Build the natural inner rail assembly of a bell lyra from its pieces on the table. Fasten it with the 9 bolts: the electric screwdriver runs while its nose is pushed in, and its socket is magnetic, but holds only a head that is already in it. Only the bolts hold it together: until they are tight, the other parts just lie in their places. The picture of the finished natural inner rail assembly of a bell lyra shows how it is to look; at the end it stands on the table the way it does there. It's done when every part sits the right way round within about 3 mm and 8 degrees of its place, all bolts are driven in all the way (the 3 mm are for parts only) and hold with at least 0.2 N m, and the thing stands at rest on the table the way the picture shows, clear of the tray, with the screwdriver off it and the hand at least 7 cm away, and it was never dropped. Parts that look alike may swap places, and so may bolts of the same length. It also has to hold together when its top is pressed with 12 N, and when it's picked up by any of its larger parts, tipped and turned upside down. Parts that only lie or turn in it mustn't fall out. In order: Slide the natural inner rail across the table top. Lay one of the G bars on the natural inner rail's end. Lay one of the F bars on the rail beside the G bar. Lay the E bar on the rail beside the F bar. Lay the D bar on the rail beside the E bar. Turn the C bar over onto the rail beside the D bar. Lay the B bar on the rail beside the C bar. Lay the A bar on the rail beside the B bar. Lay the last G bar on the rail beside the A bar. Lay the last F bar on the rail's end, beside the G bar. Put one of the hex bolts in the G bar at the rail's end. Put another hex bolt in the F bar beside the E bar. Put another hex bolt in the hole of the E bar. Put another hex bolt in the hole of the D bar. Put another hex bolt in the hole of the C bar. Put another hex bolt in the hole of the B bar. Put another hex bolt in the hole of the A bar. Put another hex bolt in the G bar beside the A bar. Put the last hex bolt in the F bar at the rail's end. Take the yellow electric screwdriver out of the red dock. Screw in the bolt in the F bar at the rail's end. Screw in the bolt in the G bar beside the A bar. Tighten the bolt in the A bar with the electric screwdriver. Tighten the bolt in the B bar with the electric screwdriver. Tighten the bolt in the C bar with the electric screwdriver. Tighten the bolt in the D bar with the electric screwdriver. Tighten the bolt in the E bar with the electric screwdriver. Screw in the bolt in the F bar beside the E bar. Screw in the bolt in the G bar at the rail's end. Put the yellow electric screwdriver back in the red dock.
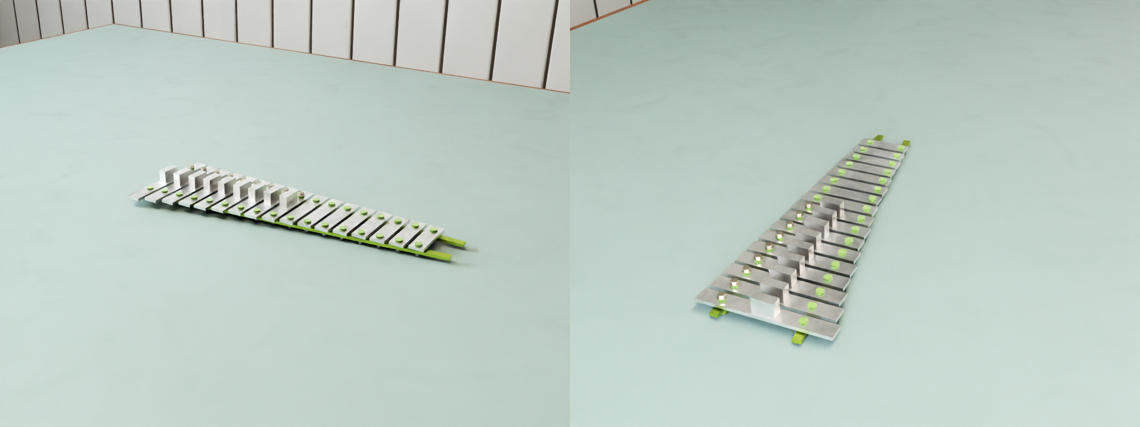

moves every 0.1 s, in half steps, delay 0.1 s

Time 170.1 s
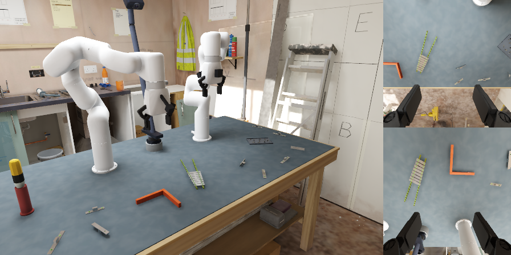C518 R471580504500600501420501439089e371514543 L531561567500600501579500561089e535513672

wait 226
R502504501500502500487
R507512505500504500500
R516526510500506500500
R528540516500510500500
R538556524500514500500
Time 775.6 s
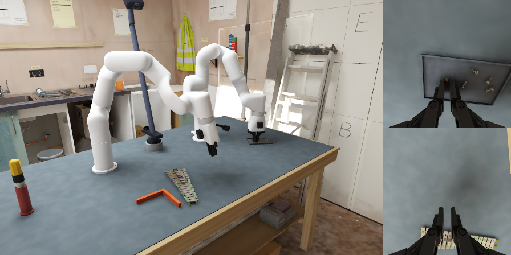C518 R529623533518598508538501407013e426519559 L605647634497600500599503513010e537512647

L500504500500500500490
hold
hold
hold
hold
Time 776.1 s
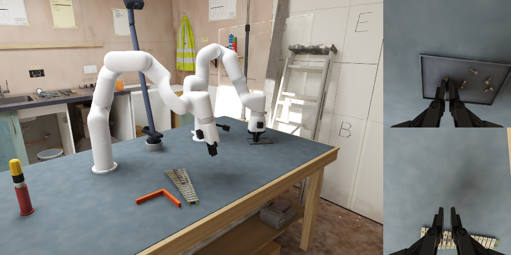C518 R529622533518598508538501407013e426519559 L606648634497600500599503513003e537512646

hold
hold
hold
hold
hold
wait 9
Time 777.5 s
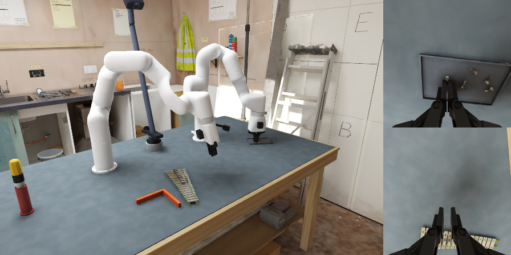C518 R529622533518598508538501407013e426519559 L606648634497600500599503513002e537512646

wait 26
L496500501
L496494501
L498486499500502500500
L499474496499504502500
L491468488498514506500
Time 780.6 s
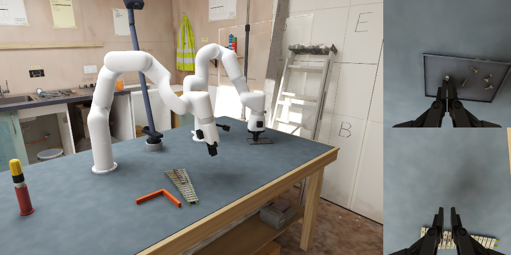C518 R529623533518598508538501407013e426519559 L605645634496600500599503512002e535511652

L485466478495530509500
L475474463492548512500
L467480450486564516500
L458490438479576518500
L455494435474582518500
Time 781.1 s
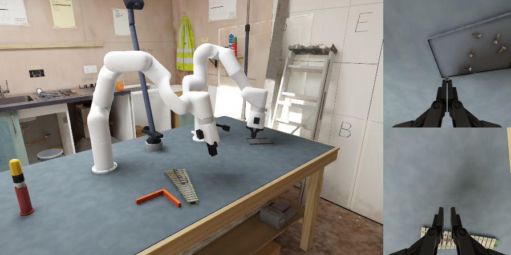C518 R529623533518598508538501407013e426519559 L597638623483598494591513462002e532511657

L452498432470586519500
L455498431464586517500
L452500432459586515500
L451500434455582512500
L454498433452578510500
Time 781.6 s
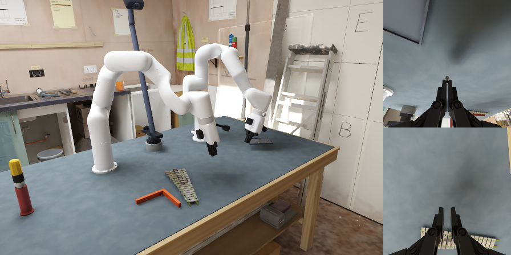C518 R529622533518598508538501407013e426519559 L584638604460590484531497405002e535512644

L455498431448578509500
L454498433444576508500e510514448
L452496432440574506500
L453496430435570504500
L457498431433566504500
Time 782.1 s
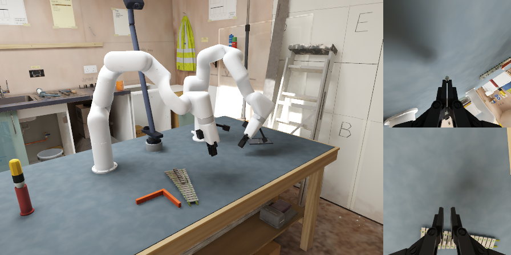C518 R529622533518598508538501407013e426519559 L571637585440576475466447422002e538516632

L453500430429566502500
L456500433428560500500
L454500433424556498500
L455498431420552499500
L455498431418550498500
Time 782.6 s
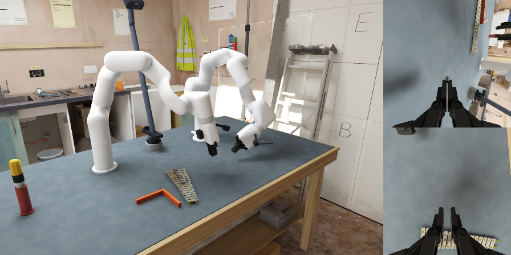C518 R529622533518598508538501407013e426519559 L558636566423556468441420502002e544522621

L456496433417546496500e522532463
L454496433415540495500
L456498433413534494500
L458500434415530495500
L456498438419526494500
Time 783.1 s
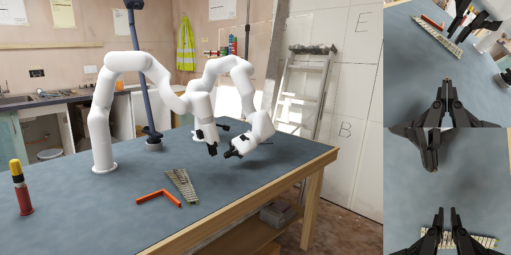C518 R529622533518598508538501407013e426519559 L545635547412532464453458578002e550531612

L454498445430518494500
L452498451444512495500
L454496462465506496500
L461496473482502498500
L472498484492500499500e486498493
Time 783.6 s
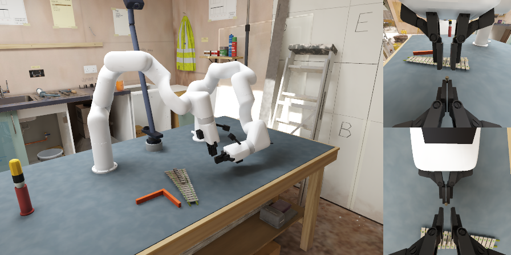C518 R529622533518598508538501407013e426519559 L533634535409519463462499592002e551536608

L477498492
L489500496
L496500499
hold
hold
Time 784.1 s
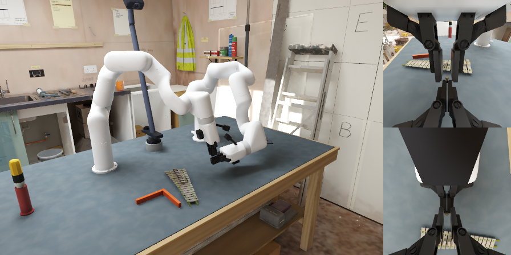C518 R529623533518598508538501407013e426519559 L530634533409518463462500592002e549536607

hold
hold
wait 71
R499504502
R501510503
R501514503e508506507
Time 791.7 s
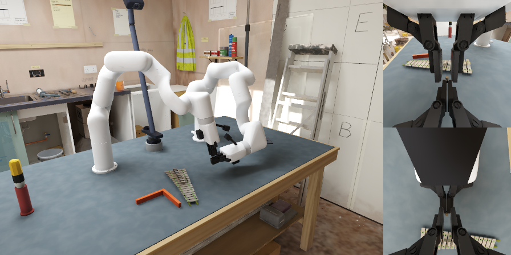C518 R529623534518598508538501407013e427519559 L530634533409518463462500592002e549536607

R500514500
R500510500
R497510501
R499506502
hold
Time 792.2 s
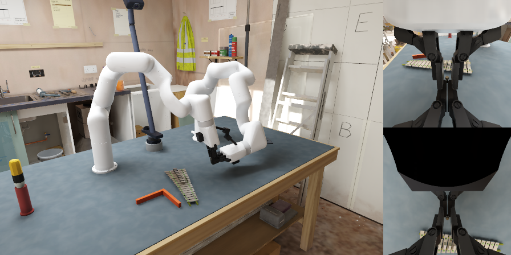C518 R529626534518598508538501407013e428520560 L530634533409518463462500592002e549536607

hold
R500500500500500500487
hold
hold
hold
hold
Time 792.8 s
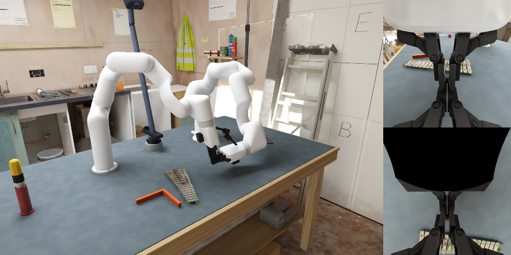C518 R529626534518598508538501407006e428520560 L530634533409518463462500592002e549536607

hold
hold
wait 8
L500500500500500500514
L500500500500500500506
hold
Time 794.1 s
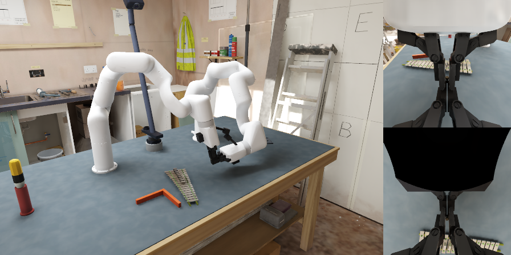C518 R529626534518598508538501407006e428520560 L530634534409518463462500593002e549536607

hold
hold
hold
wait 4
L504500501
L511500504
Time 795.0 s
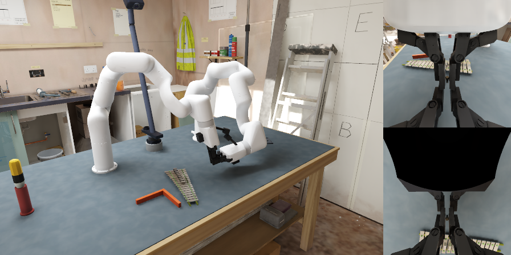C518 R529626534518598508538501407006e428520560 L530634534409518463462500593012e549536607

L523502508
L533504514
L537504515
L534502512
L521502507
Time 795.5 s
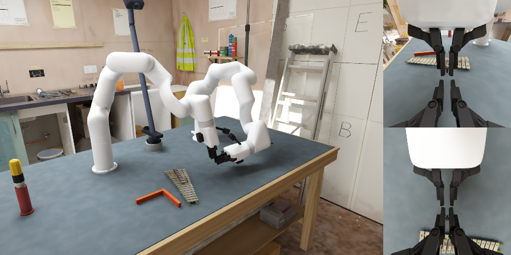C518 R529626534518598508538501407006e428520560 L537634536409518462462500592012e553537608

L509502505
hold
hold
hold
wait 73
R491502497500496500500 L501494503504500499500
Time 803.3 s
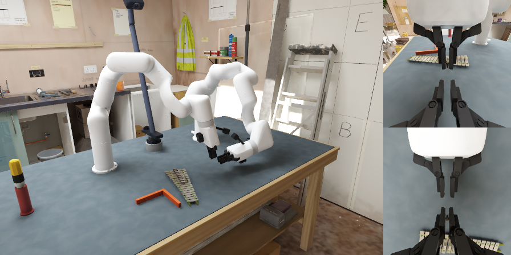C518 R529626534518598508538501407006e428520560 L539634537409518463462500592012e553537608

R479506493500492500500 L506488506509498499500
R464512487501488498500 L517486517521496501500
R450516484503484499500 L528490534537492503503
R435522475502480501500 L542492549555486501503
R425524473500476500500 L553496559570480502503
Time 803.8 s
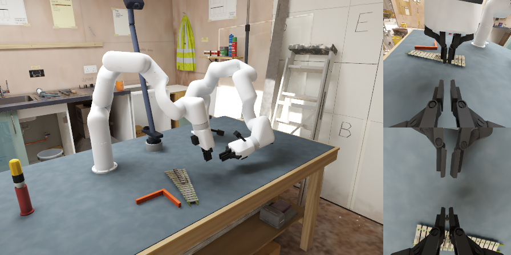C518 R519629530518598511548501412006e423517556 L544632543411526463457479588012e551531613

R422526474500474500500 L562502571580472501497
R428528474501474498500 L565508579585468501500
R440530478500480500500 L568510577585462501500e476474525
R457530485500486500500 L568510577583456500500
R476524491500490500500 L570506578580452497505
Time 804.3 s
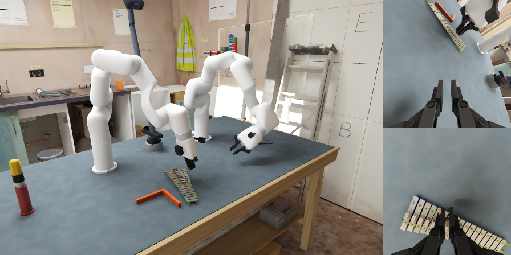C518 R501637524516598515566501425006e417515553 L562633563422552467438428532015e546523621

R485522495 L569508580578448496500
R494516498 L571510581577442493500
R498514499 L573510581571438491500
L571510581567434490500
L569508580565432489500
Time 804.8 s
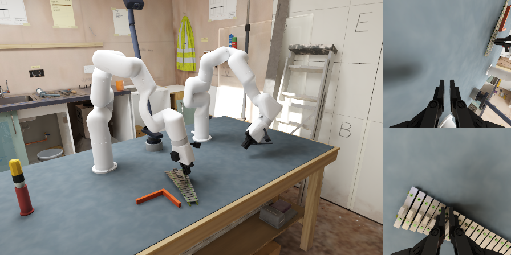C518 R498642523515598516568501427006e419516552 L582636586441577475443438446010e542518629

L569508580562428488500e483490513
L570508578554426485500
L571510581551422482500
L572508577547420481500
L570508578542418479500
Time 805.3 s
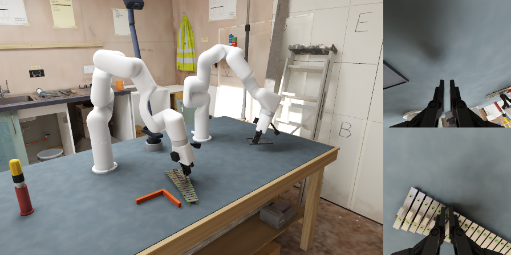C518 R498642523515598516568501427006e419516552 L601638608466593486498485401010e539516632

L573508581537416475500e492504487
L567512575530420477500
L559516566523428476500
L550518556518442479500
L537516539512458483500
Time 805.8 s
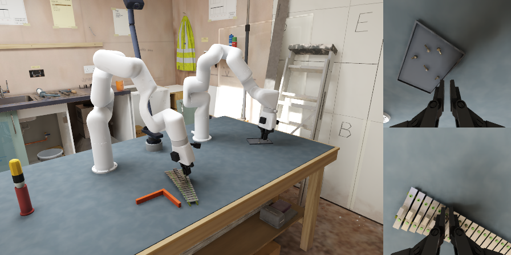C518 R498642523515598516568501427006e419516552 L618641628491600499567505426010e539519626

L523514525508474490500
L510512512504488495500
L504506501
hold
hold
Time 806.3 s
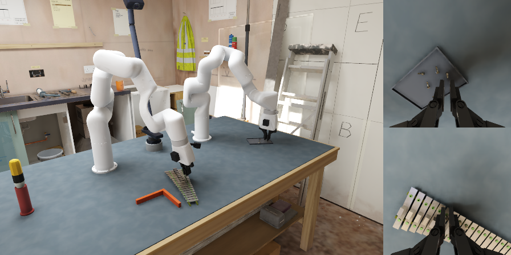C518 R498642523515598516568501427006e419516552 L623644633498600503578503438010e540521622

hold
L500500500
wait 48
R498502499
hold
hold
R500502500
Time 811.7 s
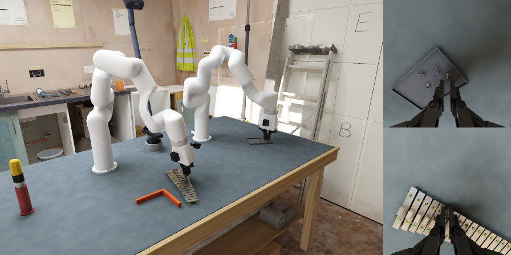C518 R498642523515598516568501427006e419516552 L623644633498600503578503438010e540521622

R500504500
R500504500
R500504500
R500504500
hold
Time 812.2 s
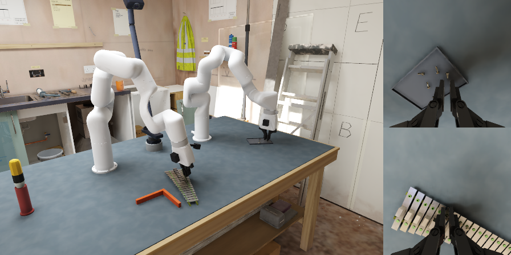C518 R498643523515598516568501427006e420516552 L623644633498600503578503438010e540521622

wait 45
R498502499
hold
hold
R500502500
R500504500
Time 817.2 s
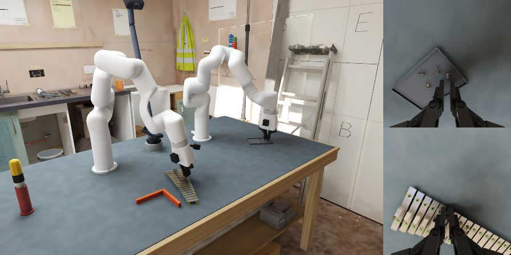C518 R497644523515598516568501427006e420516552 L623644633498600503578503438010e540521622

R500504500
R502504501
hold
R500502500
hold
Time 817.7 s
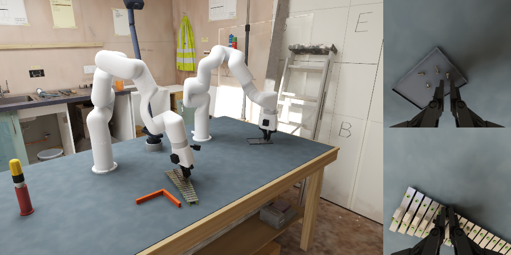C518 R497644523515598516568501427006e421516552 L623644633498600503578503438010e540521622

hold
hold
hold
hold
hold
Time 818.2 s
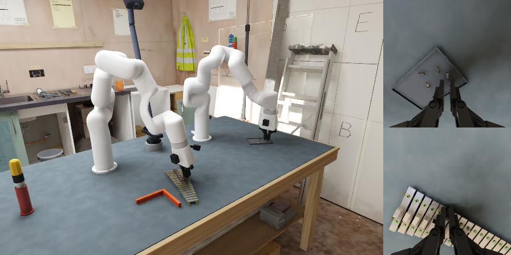C518 R497644523515598516568501427006e421516552 L623644633498600503578503438010e540521622

hold
hold
hold
hold
hold
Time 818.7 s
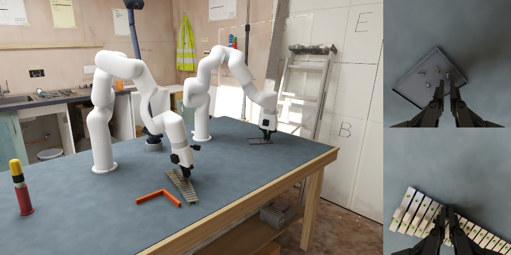C518 R497644523515598516568501427006e421516552 L623644633498600503578503438010e540521622

hold
hold
hold
hold
hold
hold
hold
hold
hold
hold
hold
hold
hold
hold
hold
hold
hold
hold
hold
hold
hold
hold
hold
hold
hold
hold
hold
hold
hold
hold
R500502500
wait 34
L500502500500498500500
L500504500
R500500500500500500515 L500506500500498500500
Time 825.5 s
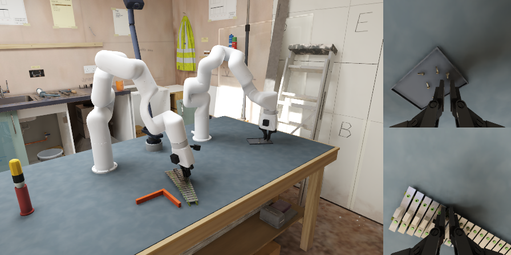C518 R498644523515598516568501427006e421516552 L623644633498600502579503439010e541521622

R500500500500500500504 L500510500
L500512500500498500500
L500512500
L500510500
hold
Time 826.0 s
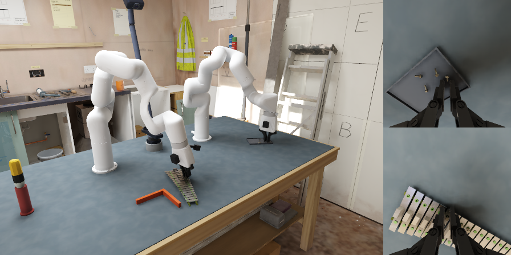C518 R498644523515598516568501427010e421516552 L623647633498600502580503440010e542522620

L499504502500500500490
R500498500
R500494500
R506486502500502500500
R513478505500504500503 L500502500
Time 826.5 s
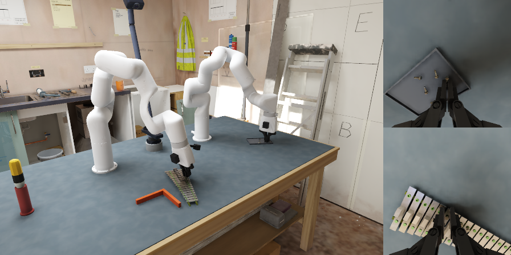C518 R498643523515598515568501427010e420516552 L623648633498600502580503439002e542522620

R528470510500508500500
R540466512499514502500
R559460519499518502500
R570458523500522500500
R573458526500524500500
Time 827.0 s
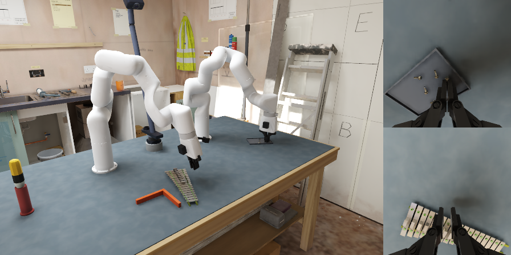C518 R511633527517598513557501418013e420516555 L623648633498600502580503440002e542522620

R573456526499526502500e524510523
R565460521499522502500
R555466520500518500500
R538478512500514500500
R528484512500508500500
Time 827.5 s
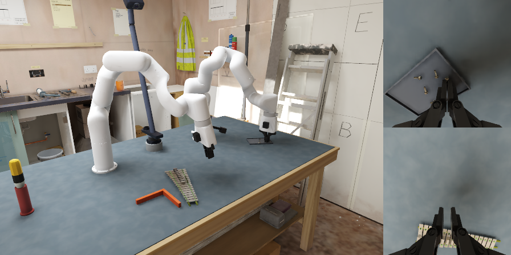C518 R527623533518598509540501408013e426519559 L623648633498600502580503440002e542522620

R513494507500504500500
hold
hold
R500500500
hold
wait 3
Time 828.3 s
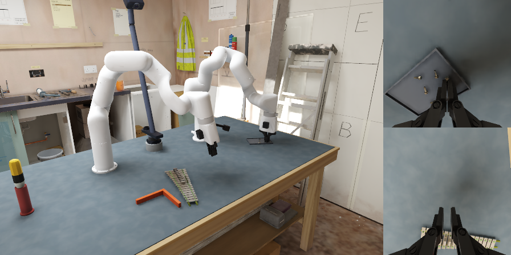C518 R529623533518598509538501407013e426519559 L623648633498600502580503440002e542522620

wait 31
L500500500
L500496500
L499488497
L498476495499504502500
L491470490497512503500
L479468476495526509500
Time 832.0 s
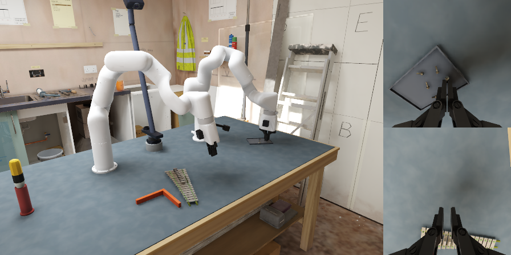C518 R529623533518598509538501407013e426519559 L622643632497600501577503436002e540520623

L465472460491542514500
L453480447484558520500
L441488434479572524500
L436494424472580524500
L431496420466582524500e506500502
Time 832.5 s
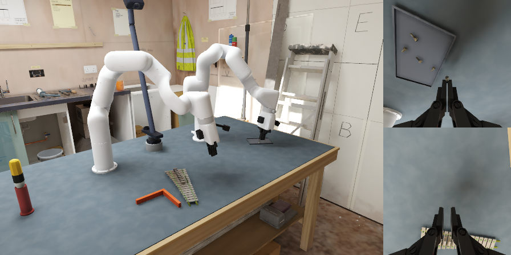C518 R529623533518598509538501407013e426519559 L608638616477597493528499404002e538516632

L427498419458584521500
L429498419453580519500
L429496419449580518500
L431496420446576515500
L429498419442572513500
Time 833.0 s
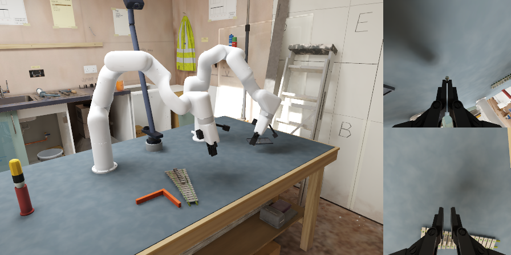C518 R529623533518598509538501407013e426519559 L588637594450585481457456421002e540517630

L429498419438568512500
L431498420433566510500e516520467
L432498418427562508500
L429498419423558507500
L431498420421554506500
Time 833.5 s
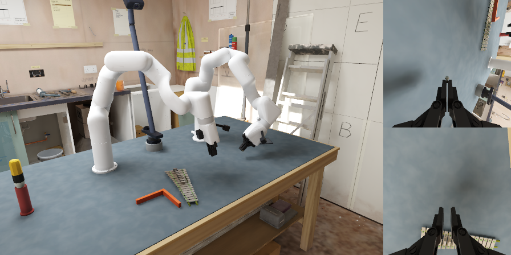C518 R529623533518598509538501407013e426519559 L568636571428563471434425500002e545522623

L433498421420550503500
L430496416416546502500
L432496416415540501500
L433498421415532501500e520536462
L431498424416526502500
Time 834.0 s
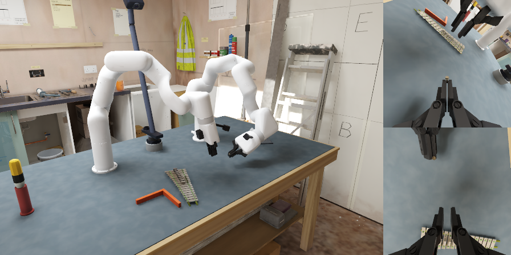C518 R529623533518598509538501407013e426519559 L550635549414536465451457576002e550530614

L431498431425520501500
L438498442441514498500
L442498454458508498500
L456496469477502500500
L464498481489500500500
